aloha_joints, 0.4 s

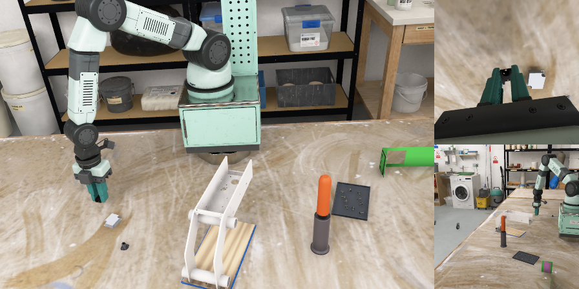R joints 48 53 0 110 1 17 -35, 301 -361 812, 0 0 -100, 24 97 0, 19. Camera 1247 88 1579, -84 -8 -54, -4 100 -8
[0.832, 0.918, -0.004, 1.917, 0.014, 0.304, -0.605, 0.20]

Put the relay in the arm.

[0.643, 0.786, 0.019, 2.039, -0.061, 0.319, -0.625, 0.00]
